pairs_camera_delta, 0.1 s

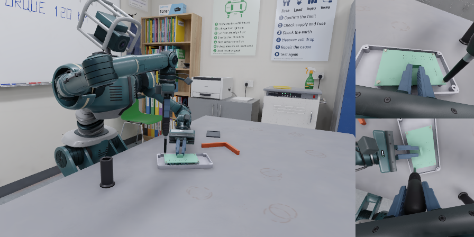R -46 -20 941, -4 98 22, 12 22 -97, 31. L 10 139 971, -9 61 -79, -100 -4 9, 12. Base. Camera 379, 2 -98 -22

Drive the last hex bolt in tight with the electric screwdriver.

R: rotation rx=+0.1 ry=+0.1 rz=-0.1 grip=-30 | L: position x=+0 y=+4 z=+1 rotation rx=+0.7 ry=+0.0 rz=+0.1 | base forward=+0 left=+0 turn_left=+0.0
